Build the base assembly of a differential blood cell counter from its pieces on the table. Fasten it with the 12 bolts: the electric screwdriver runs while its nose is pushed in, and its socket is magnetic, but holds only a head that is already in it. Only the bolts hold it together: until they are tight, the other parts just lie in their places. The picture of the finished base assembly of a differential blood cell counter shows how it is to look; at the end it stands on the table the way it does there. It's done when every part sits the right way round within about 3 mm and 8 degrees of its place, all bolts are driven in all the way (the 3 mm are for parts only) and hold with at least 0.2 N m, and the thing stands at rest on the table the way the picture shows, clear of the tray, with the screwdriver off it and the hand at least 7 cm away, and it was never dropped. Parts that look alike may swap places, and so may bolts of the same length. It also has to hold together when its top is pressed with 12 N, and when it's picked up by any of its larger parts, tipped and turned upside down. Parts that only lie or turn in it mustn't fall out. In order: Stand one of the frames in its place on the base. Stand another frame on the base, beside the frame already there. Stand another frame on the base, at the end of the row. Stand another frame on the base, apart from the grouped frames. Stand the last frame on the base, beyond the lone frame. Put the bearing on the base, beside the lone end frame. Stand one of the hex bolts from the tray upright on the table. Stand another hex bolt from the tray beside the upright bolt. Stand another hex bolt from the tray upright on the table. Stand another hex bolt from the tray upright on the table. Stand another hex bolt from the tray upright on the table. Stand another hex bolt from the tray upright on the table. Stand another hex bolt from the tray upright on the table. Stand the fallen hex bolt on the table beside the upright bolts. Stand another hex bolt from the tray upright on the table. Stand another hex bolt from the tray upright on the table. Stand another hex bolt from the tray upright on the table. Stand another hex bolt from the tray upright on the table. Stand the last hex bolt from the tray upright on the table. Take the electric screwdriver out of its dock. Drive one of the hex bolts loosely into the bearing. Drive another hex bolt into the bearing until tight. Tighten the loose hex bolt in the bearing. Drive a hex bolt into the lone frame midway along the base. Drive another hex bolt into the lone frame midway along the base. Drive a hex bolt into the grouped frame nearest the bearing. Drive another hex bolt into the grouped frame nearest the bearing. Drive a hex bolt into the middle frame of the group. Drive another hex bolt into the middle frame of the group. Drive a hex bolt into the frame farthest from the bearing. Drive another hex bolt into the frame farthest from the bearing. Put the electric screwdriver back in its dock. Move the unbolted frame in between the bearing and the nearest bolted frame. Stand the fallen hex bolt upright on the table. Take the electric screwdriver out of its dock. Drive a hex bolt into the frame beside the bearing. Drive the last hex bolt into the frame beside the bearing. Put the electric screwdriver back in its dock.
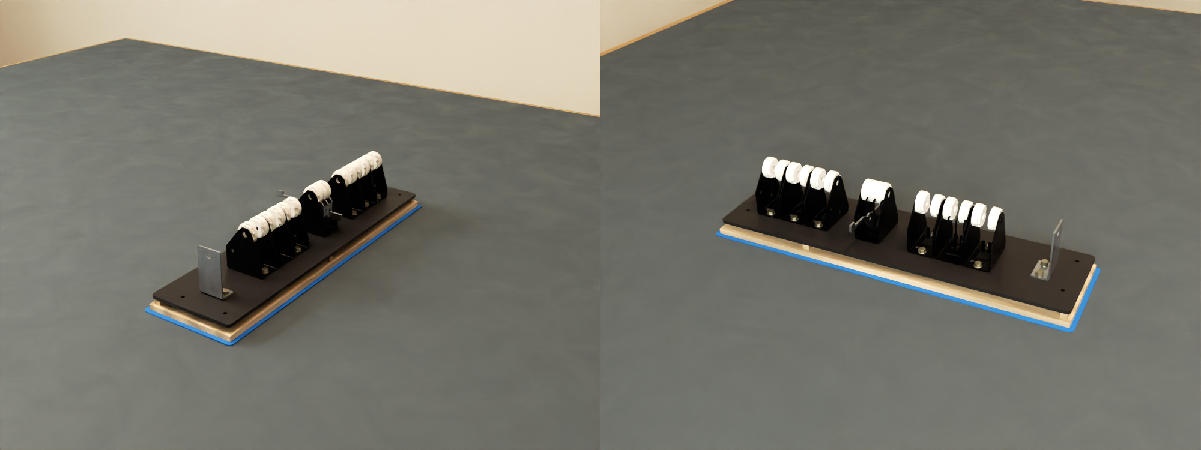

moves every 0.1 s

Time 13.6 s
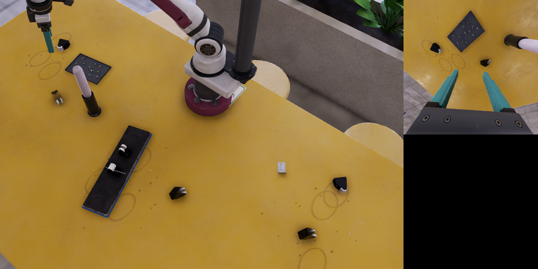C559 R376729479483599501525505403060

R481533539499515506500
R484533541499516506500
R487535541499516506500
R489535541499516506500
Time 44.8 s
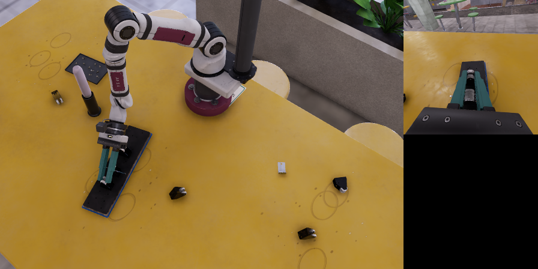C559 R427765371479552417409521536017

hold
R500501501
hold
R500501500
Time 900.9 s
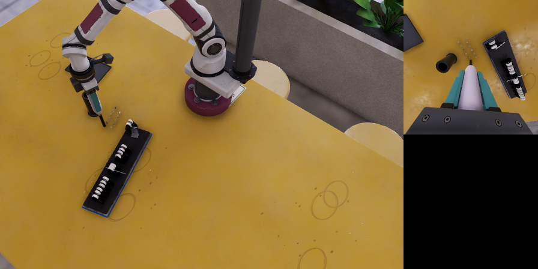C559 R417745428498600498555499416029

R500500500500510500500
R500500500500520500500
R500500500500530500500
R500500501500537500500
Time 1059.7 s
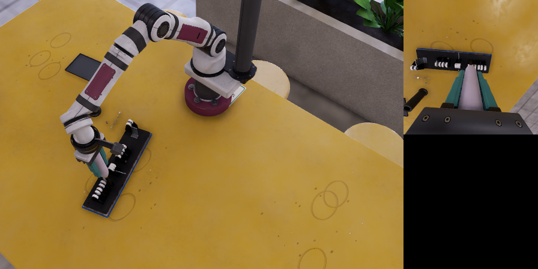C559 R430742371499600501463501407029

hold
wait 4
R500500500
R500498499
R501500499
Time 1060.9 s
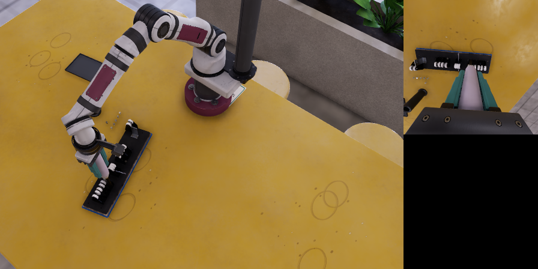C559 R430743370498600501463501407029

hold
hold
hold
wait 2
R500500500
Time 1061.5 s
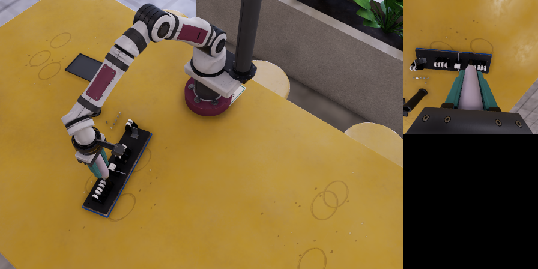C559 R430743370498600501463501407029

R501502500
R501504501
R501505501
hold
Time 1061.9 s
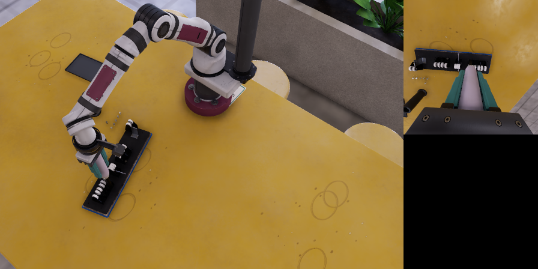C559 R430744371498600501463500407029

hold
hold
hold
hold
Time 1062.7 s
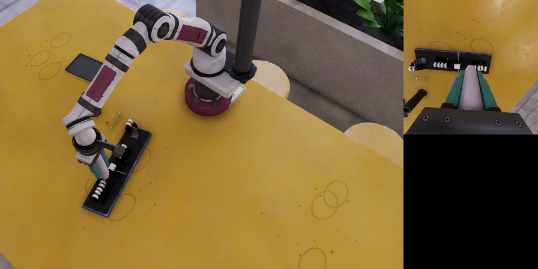C559 R430744370498600501463501407029

hold
hold
hold
hold
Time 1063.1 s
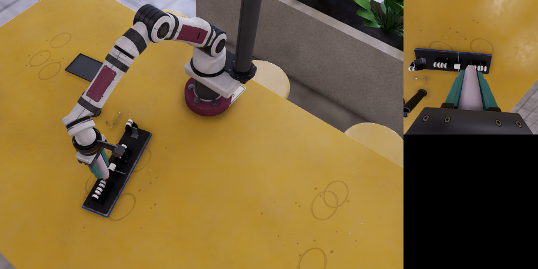C559 R430744370498600501463501407029

hold
R500502501
hold
R501503501
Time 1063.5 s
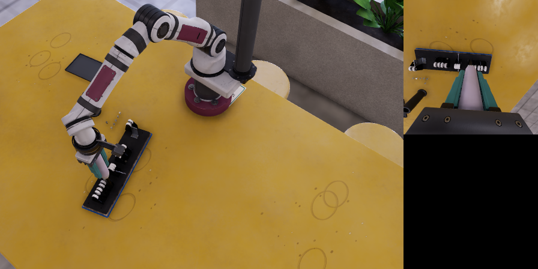C559 R430744370499600501463500407029

R501503500
hold
hold
hold
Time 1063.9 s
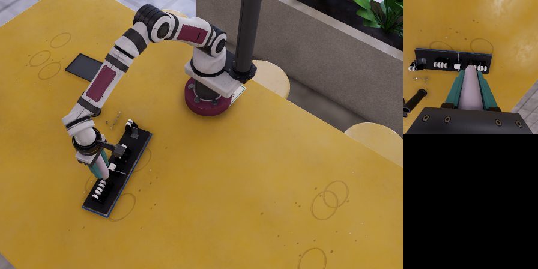C559 R430744370498600501463501407029

hold
hold
hold
hold
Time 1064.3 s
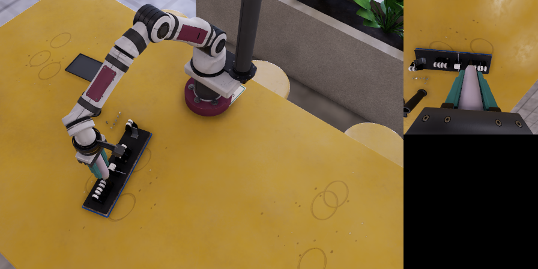C559 R430744370499600501463501407029

hold
hold
R500503501
hold
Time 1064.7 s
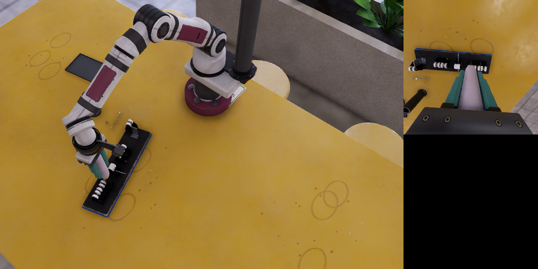C559 R430744370499600501463501407029

hold
R501503500
hold
hold
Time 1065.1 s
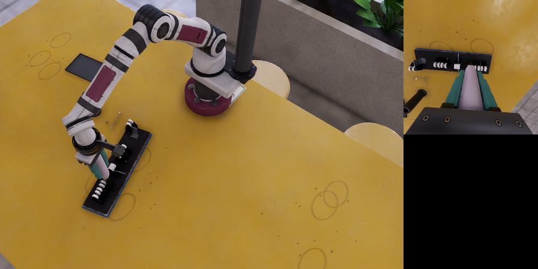C559 R430744370499600501463501407029

hold
hold
hold
hold
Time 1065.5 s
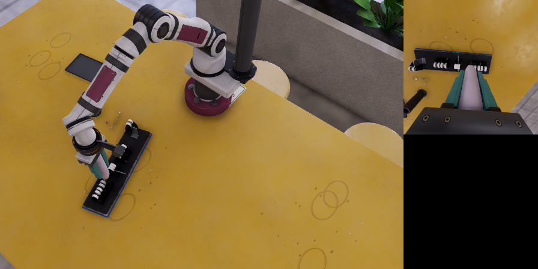C559 R430744370499600501463501407029

hold
hold
hold
hold
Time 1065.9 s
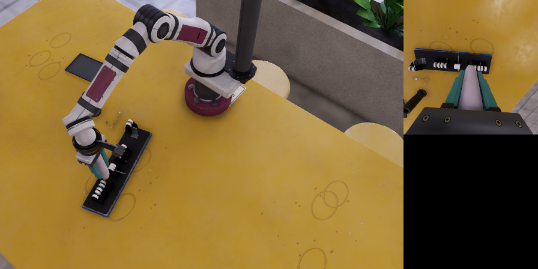C559 R430744370498600501463500407029

hold
hold
hold
hold
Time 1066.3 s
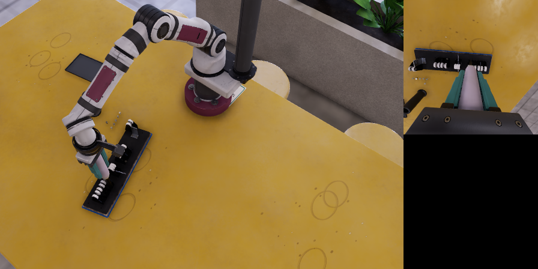C559 R430744370499600501463501407029

hold
R501503501
R501504501
hold
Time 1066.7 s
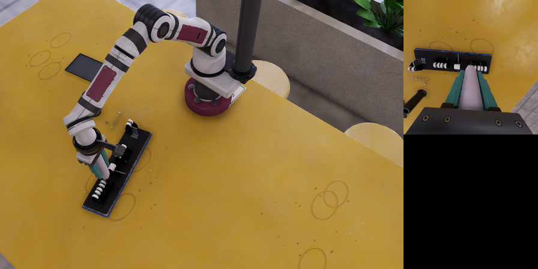C559 R430744371498600501463500407029

hold
hold
R501504501
hold
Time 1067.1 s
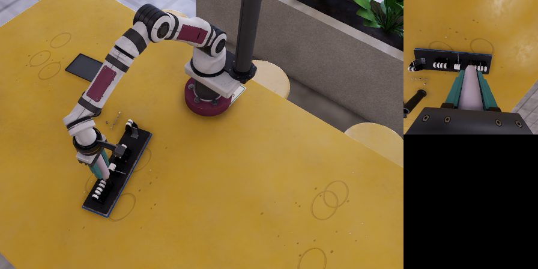C559 R430745371498600501463500407029

hold
hold
R500504500
hold
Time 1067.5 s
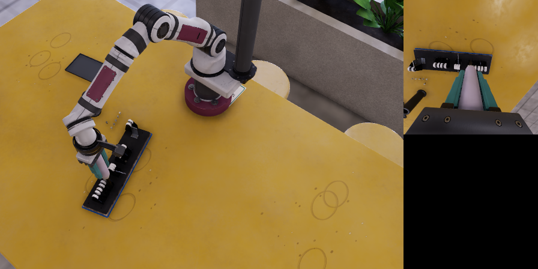C559 R430745370499600501463500407029

hold
R501503501
hold
hold
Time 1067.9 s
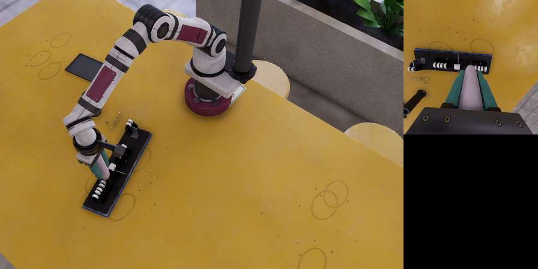C559 R430745371499600501463500407029

hold
hold
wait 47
R501500500
R501496500
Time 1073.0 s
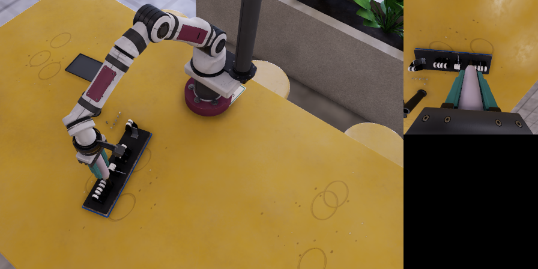C559 R430744370498600501463500407029

R501493500
R501487501
R501478500
R500472501
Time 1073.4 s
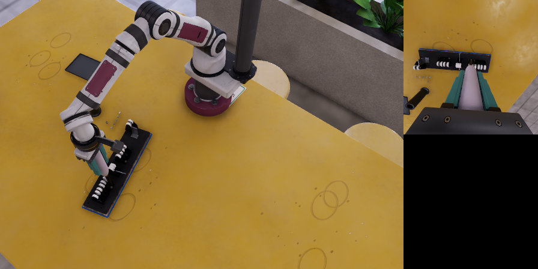C559 R430738371499600501463501407029

R497469506
R491469516
R483476527
R478483537
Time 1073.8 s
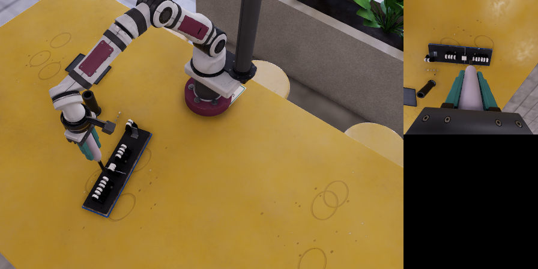C559 R426727378499600501463500407029

R477488543501499501500
R479491546
R482496547
R484501548
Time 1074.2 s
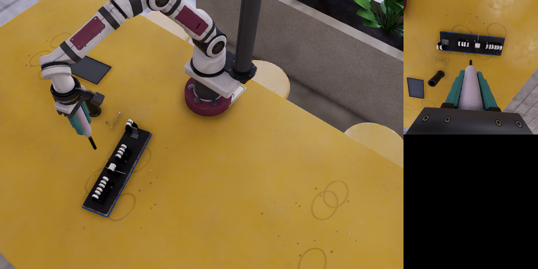C559 R418724397498600501464500407029

R487506549
R490509549501500501500
R494514549
R497517547501499501500
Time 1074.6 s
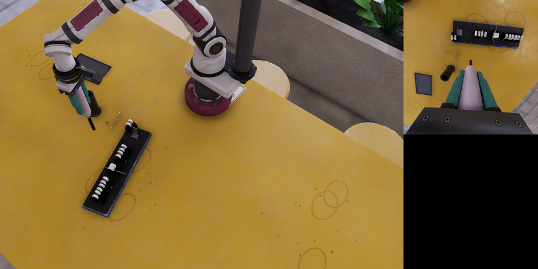C559 R414729416498600500464500407029

R500521545
R501524541
R502524534
R502521524
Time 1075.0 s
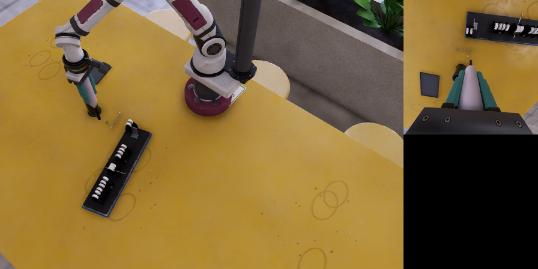C559 R414739431497600500464499407029

R502516512
R502510504
R501504500
hold
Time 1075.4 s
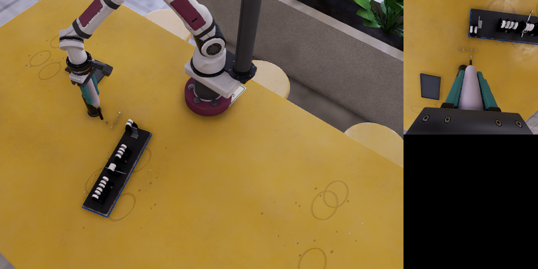C559 R415743433497600502464501407029

hold
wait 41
R503501499
R507504498
R510506496
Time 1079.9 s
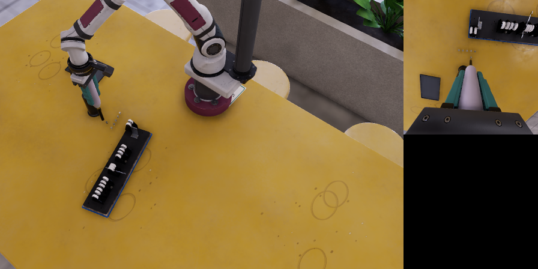C559 R416743433497600502465500407029

R509505497
hold
hold
hold
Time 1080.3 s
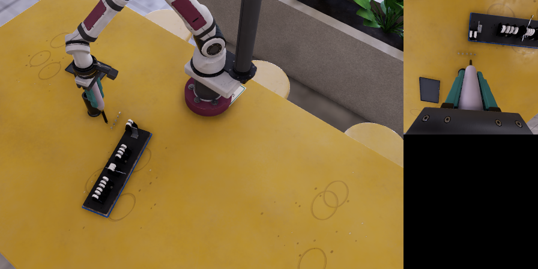C559 R418745432497600501464500407029

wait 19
R500500500
R500501500
R500501500
hold
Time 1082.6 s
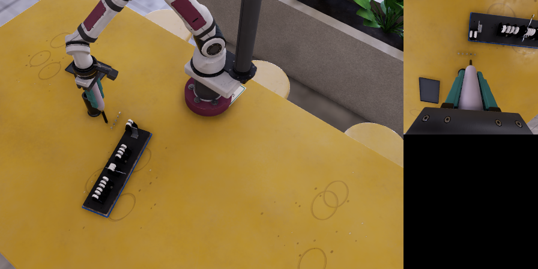C559 R418745432497600501464500407029

hold
hold
hold
hold
hold
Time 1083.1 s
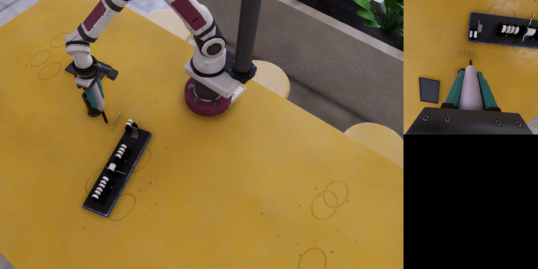C559 R418745432497600501464500407029

hold
hold
hold
hold
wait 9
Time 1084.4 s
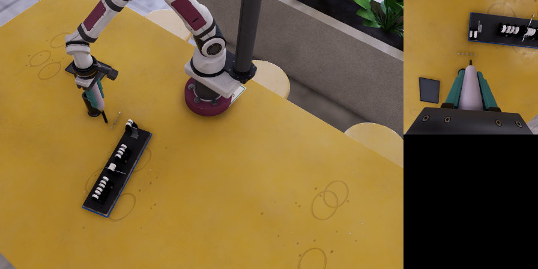C559 R418745432497600501464500407029

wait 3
R500500500500499500500
R500500500500494500500
R500499500500484500500
R500499500500474500500
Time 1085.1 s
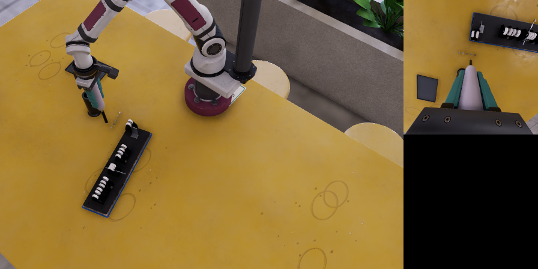C559 R418746432497600501474500403029

R500499500500473500500
R500499500500481500500
R500499500500491500500
hold
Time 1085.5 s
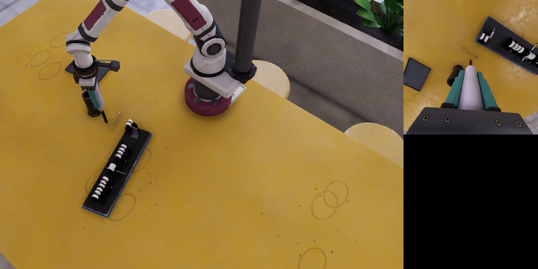C559 R418746432497600500502500400029

hold
hold
hold
hold
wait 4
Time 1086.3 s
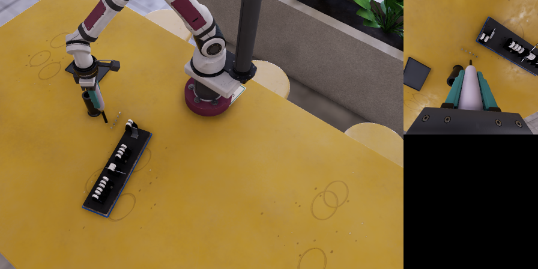C559 R418746432497600500502500400029

hold
hold
hold
hold
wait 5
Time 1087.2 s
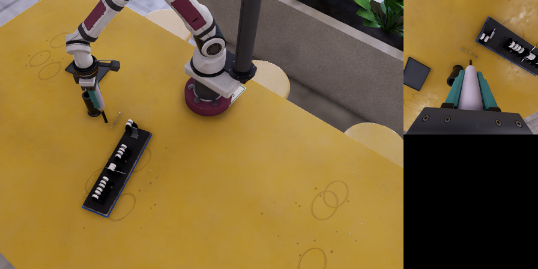C559 R418746432497600500502500400029

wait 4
R500500500
R500501500
hold
hold
hold
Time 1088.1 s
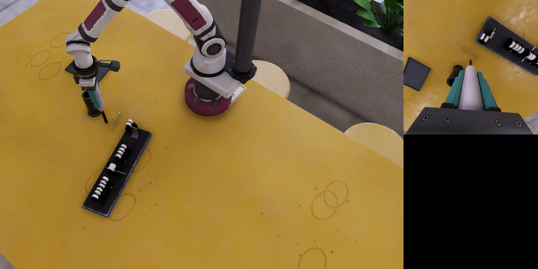C559 R418746432497600500502500400029

hold
hold
hold
hold
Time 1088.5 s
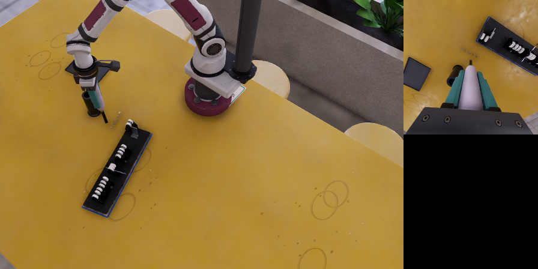C559 R418746432497600500502500400029

hold
hold
hold
hold
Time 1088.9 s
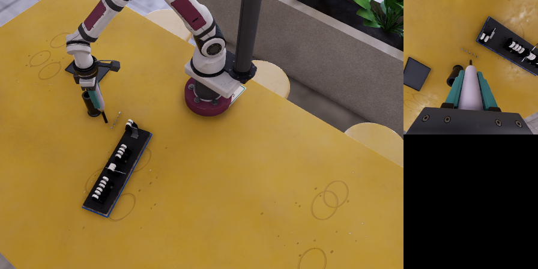C559 R418746432497600500502500400029

hold
hold
hold
hold
